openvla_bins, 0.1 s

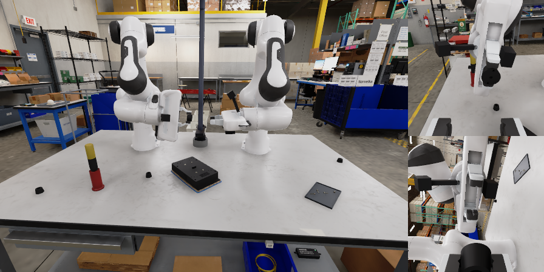R -64 -72 735, 99 11 -2, -11 98 18, 25. L 36 -60 711, -100 2 4, 4 -29 96, 44. Camera 487, 1 -94 -34

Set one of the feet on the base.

128 136 138 103 117 142 1 143 133 124 121 126 120 139
